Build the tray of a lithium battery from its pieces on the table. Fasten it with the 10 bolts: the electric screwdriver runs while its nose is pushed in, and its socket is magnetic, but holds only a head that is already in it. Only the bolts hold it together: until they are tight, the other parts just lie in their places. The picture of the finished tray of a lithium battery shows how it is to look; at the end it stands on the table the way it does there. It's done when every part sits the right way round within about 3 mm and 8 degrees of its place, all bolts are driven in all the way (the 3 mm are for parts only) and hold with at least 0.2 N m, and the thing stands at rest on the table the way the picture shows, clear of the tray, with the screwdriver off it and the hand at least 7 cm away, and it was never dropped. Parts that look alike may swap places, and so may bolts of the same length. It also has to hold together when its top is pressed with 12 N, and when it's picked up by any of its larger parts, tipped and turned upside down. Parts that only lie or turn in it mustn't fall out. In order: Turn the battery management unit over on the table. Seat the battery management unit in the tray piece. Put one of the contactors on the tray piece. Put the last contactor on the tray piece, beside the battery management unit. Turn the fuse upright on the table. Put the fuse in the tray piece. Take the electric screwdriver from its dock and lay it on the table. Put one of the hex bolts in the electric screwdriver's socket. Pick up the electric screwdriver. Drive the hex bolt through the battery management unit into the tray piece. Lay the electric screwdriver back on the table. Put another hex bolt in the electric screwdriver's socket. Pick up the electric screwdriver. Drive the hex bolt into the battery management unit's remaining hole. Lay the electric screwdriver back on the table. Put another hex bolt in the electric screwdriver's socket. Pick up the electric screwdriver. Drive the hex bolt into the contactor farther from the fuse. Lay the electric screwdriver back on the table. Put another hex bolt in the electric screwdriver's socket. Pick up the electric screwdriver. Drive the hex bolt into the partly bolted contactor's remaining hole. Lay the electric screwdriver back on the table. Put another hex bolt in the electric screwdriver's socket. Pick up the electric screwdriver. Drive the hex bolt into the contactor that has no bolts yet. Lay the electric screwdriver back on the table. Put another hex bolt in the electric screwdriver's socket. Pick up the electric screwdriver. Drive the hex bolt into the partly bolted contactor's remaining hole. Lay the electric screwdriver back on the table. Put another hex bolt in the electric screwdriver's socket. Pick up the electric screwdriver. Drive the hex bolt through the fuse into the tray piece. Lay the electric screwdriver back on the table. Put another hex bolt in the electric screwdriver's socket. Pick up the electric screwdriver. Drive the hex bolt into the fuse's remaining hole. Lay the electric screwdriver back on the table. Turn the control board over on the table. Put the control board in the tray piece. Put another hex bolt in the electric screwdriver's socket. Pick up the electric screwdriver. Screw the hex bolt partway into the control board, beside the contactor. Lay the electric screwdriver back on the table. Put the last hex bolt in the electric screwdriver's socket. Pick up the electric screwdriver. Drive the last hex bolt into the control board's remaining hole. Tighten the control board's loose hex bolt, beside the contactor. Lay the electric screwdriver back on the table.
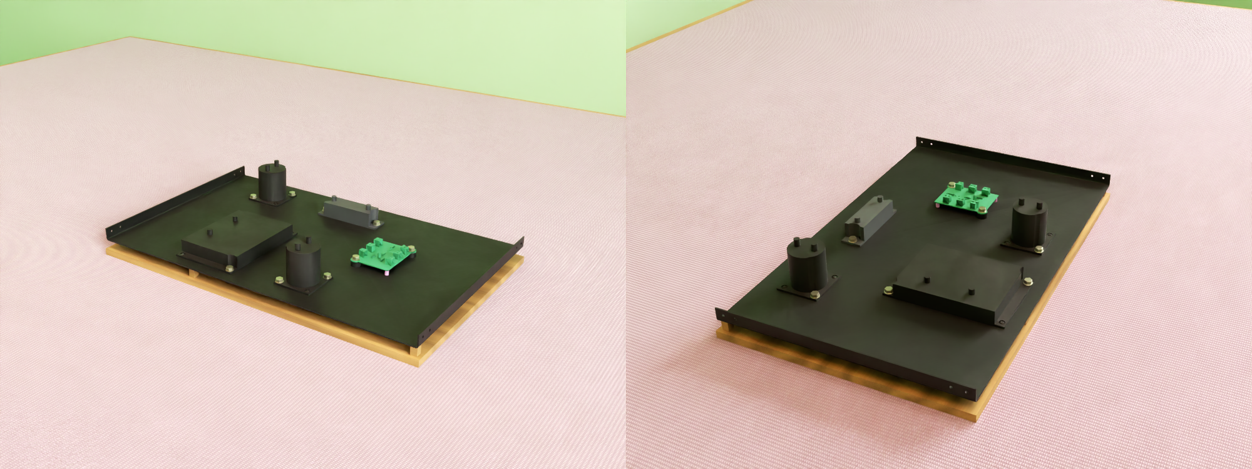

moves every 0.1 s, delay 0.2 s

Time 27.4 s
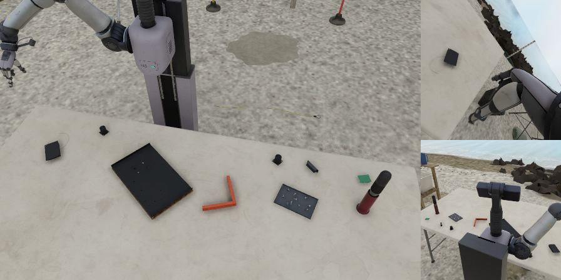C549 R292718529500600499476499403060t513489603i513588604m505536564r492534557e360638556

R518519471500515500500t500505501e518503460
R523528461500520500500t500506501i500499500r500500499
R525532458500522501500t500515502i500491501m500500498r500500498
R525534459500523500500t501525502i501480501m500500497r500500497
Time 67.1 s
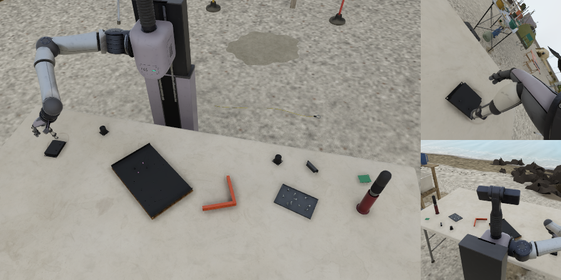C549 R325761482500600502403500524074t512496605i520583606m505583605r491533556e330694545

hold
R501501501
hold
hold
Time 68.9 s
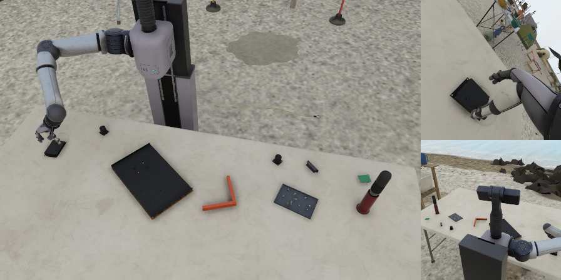C549 R325769482500600501403500523074t512496605i520583606m505583605r491533556e331697544

R503521502
R502517501
R502512501
R501507501
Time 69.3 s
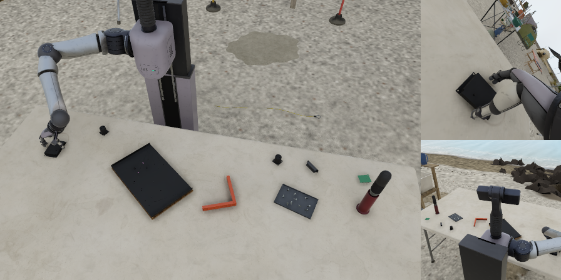C549 R326777483500600502403500523074t512496605i520583606m505583605r491533556e331699542

hold
hold
hold
R501500500
hold
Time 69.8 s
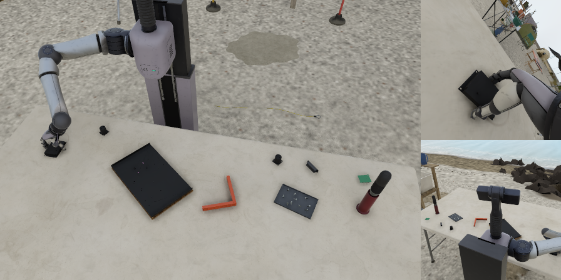C549 R326779483500600502403500523073t512497605i520582606m506583605r491533556e332700541

Rt500504500i500496500m500495500
hold
Rt500504500i500496500m500494500
Rt500504500i500496500m500494501
Rt500504500i500496500
Rt500504500i500496500m500495501
Rt500504500i500496500m500495500
Rt500504500i500496500
Rt500499500i500501500m500495500
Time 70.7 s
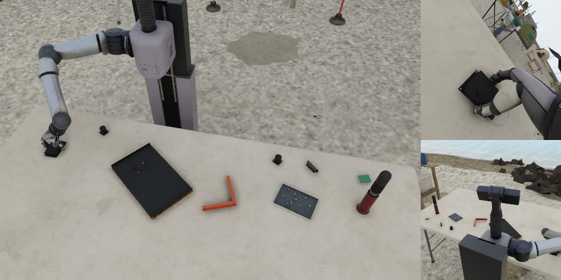C549 R326779483500600502403499523059t512504605i520574606m506576605r491533556e332700541

Rm500495500
Rm500495500
Rm500498500
Rt501506500i500498500m500497500r500500499
Rt501513500i500494500m500494500r500500498
Rt501518499i499492500m500491499r500500497
Ri499492500
Rt501516499i499490500m499489499r500500498
Rt501516499r500500498
Rr500500498
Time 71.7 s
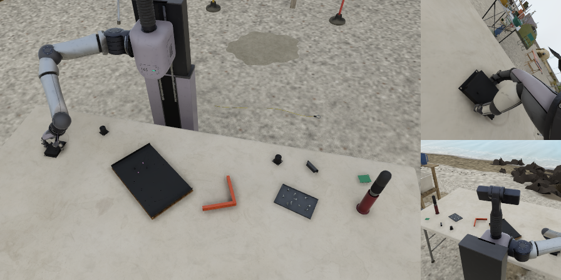C549 R326779483500600502403500523055t513506605i520574606m505574605r491533552e332700541

Rr500500498
Rr500500498
R501496500t500517499r500501498
R501490501m500490499r500501498
R501480501t500517498r500501498
R500472500t500518498
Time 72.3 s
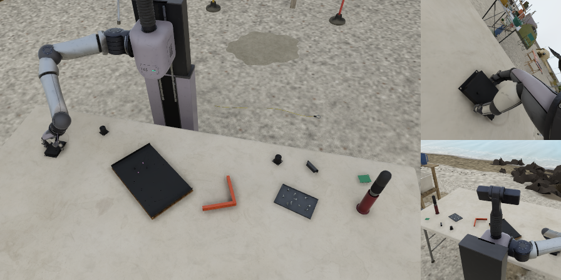C549 R326778483500600502403500523055t513506605i519573606m505573605r491534549e332699541

R500465499r500501499e496492510
R501460498r500501499
R502466498r500501499
R502479499
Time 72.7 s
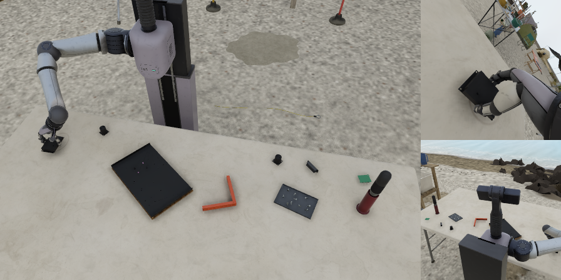C549 R326767482500600501403500523055t512506605i519573606m505573605r491535547e330696545

hold
hold
hold
hold
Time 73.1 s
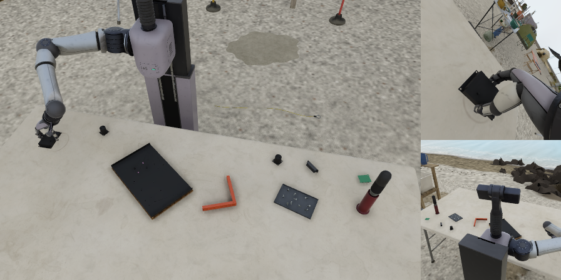C549 R326762482500600502403500523055t512506605i519573606m505573605r491536547e330695545

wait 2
R500492500
R500475501
R500465502
R501472502
hold
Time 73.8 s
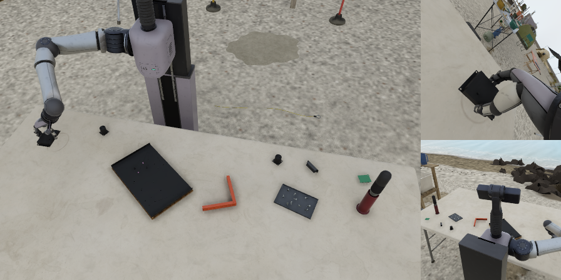C549 R326756482500600501403500523055t512506605i519573606m505573605r491536547e330693547

hold
hold
hold
hold
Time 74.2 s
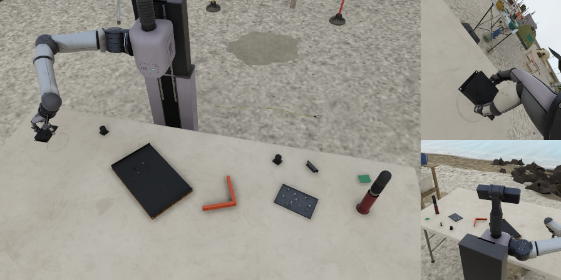C549 R326753482500600502403500523055t512506605i519573606m505573605r491536547e330692548

hold
B500503500
B501509500
B501516500
B501523500
B502530500
